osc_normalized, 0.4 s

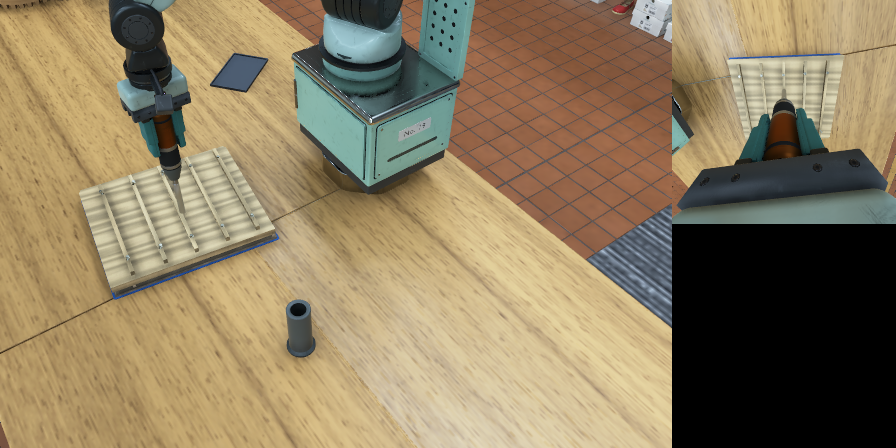R 407 -23 235, 1 0 -100, 100 1 1, 35. Camera 645 818 912, -39 -57 -73, -82 57 -1

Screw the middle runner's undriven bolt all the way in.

[-0.096, -0.499, 0.022, 0.026, -0.043, -0.011, 1.00]
